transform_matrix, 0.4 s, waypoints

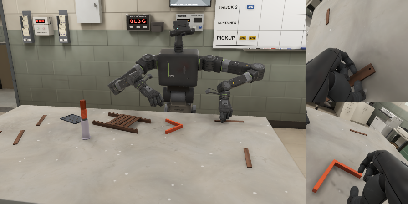R 562 -75 114, 0 31 -95, 60 76 25, 18, tips 17 24 107, 17 70 108, 6 43 74, -10 40 66, -21 39 59. L 445 301 -4, 0 0 -100, -100 -6 0, 7, tips 17 -31 106, 18 -63 107, 6 -43 65, -10 -41 58, -21 -41 53. Base. Camera 1991 135 618, -94 -16 -31, -16 99 -1
right matrix: -0.801 0.599 0.002 0.562 0.571 0.762 0.305 -0.075 0.181 0.246 -0.952 0.114; gripper: 0.018; thumb: 0.017 0.024 0.107; index: 0.017 0.070 0.108; middle: 0.006 0.043 0.074; ring: -0.010 0.040 0.066; little: -0.021 0.039 0.059
left matrix: 0.060 -0.998 0.004 0.445 -0.998 -0.060 -0.001 0.301 0.001 -0.004 -1.000 -0.004; gripper: 0.007; thumb: 0.017 -0.031 0.106; index: 0.018 -0.063 0.107; middle: 0.006 -0.043 0.065; ring: -0.010 -0.041 0.058; little: -0.021 -0.041 0.053
base: 0.000 0.000 0.000

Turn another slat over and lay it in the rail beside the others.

right matrix: -0.707 0.706 0.039 0.555 0.618 0.590 0.520 -0.039 0.344 0.392 -0.853 0.125; thumb: 0.017 0.023 0.107; middle: 0.006 0.044 0.074
left matrix: 0.060 -0.998 0.003 0.446 -0.998 -0.060 0.000 0.301 0.001 -0.003 -1.000 -0.001; gripper: 0.000; thumb: 0.018 -0.038 0.104; index: 0.019 -0.057 0.105; middle: 0.006 -0.044 0.063; ring: -0.011 -0.043 0.056; little: -0.022 -0.042 0.051
